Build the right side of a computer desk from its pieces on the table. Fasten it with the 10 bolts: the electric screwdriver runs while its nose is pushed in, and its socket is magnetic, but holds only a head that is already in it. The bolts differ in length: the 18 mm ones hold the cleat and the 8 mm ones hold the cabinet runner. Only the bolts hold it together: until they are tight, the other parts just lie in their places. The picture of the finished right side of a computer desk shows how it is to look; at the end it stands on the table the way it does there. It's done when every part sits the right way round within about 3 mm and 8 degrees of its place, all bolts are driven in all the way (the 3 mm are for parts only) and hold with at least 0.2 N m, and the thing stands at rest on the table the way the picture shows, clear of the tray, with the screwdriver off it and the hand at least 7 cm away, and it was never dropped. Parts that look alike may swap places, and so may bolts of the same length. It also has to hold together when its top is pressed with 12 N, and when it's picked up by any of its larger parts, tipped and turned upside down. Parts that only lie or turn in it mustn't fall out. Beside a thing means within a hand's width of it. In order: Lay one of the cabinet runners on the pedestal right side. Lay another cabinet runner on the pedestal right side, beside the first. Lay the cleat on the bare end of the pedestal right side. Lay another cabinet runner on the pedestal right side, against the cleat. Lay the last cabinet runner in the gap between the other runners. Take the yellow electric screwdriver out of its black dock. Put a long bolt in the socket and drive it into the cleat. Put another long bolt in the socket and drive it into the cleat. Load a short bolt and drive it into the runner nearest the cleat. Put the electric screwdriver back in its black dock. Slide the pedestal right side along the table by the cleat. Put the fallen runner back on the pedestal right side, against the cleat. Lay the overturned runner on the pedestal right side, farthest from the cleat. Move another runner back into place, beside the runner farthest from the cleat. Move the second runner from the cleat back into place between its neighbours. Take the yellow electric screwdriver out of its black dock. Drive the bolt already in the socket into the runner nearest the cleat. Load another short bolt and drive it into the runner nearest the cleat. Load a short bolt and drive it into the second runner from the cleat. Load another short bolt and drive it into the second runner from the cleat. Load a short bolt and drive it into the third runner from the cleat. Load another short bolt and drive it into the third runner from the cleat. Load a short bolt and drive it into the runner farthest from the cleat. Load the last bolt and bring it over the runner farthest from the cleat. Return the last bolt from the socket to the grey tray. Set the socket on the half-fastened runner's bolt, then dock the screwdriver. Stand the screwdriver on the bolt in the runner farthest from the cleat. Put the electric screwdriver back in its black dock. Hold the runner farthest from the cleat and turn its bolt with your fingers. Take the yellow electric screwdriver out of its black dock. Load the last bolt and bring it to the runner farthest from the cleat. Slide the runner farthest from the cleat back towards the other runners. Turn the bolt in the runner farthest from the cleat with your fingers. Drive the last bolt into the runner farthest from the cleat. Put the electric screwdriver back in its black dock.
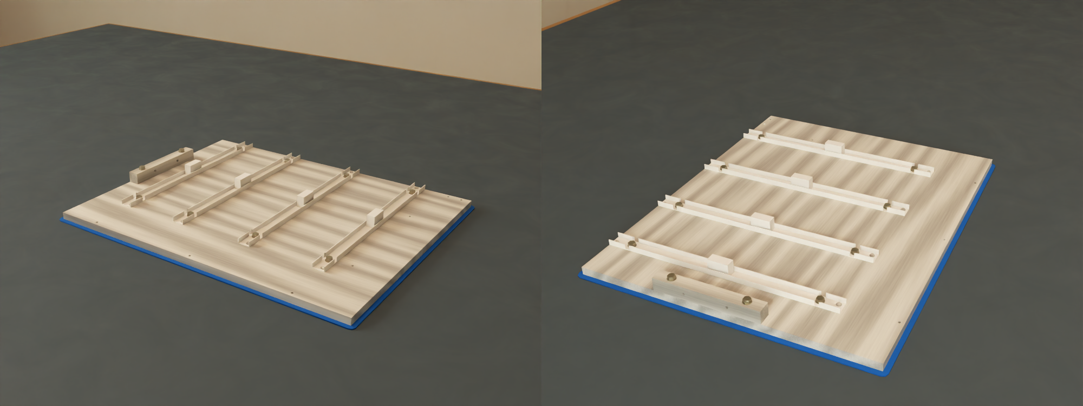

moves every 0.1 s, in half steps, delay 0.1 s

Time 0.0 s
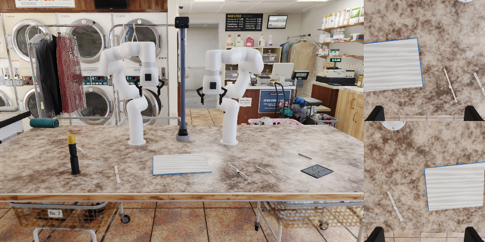C516 R455559593500600500600500500089e388522670 L541570589500600500600500500089e609519670

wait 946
R500500500500500500460 L500500500500500500460
R494510492500512500460 L506510493500496500460
R485524484500528500460 L515526483500490500460
R477540476500542500500 L526546469500480500460
R473550466500554500500 L533562461500468500460
R466558463500562500500 L538572456500454500462
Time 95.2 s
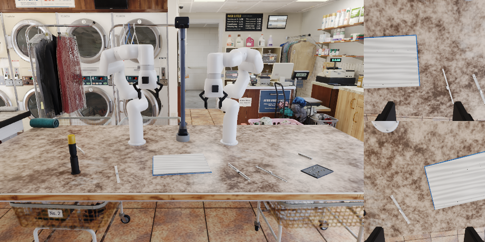C516 R452564590500600500598500481089e389522672 L544576586500600500600500508064e608519670

R466558463498562500500 L536574455500446500500
R465560460498564500460 L534570455498438501500
R467564461500564500460 L533566459498436501500
R467564461498564500461 L530558464498434500500
R467564461498564500500 L529556468500434500500
